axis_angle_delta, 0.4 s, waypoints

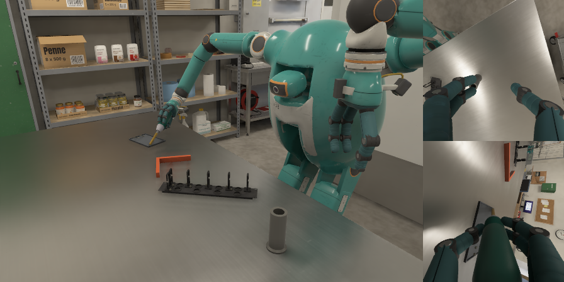R 378 -546 826, 71 56 -42, 25 36 90, 26, tips 0 -22 145, 12 20 146, -12 21 146. L 415 429 1037, 0 0 -100, 50 86 0, 60, tips 0 39 146, 12 -37 147, -12 -38 147. Base. Camera 889 732 1259, -48 -80 -36, -85 52 -2

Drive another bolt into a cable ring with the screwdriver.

right position: -0.2 0.3 -0.4; rotation: -0.72 -0.55 0.41 10.1; gripper: 1.1; thumb: 0.0 2.7 -1.3; index: 0.0 -2.0 -0.7; middle: 0.0 -2.3 -0.9
left position: 0.0 0.0 -0.3; rotation: -0.14 0.99 -0.01 0.3; gripper: 6.0; thumb: 0.0 0.0 0.0; index: 0.0 0.0 0.0; middle: 0.0 0.0 0.0
base: 0.0 0.0 0.0
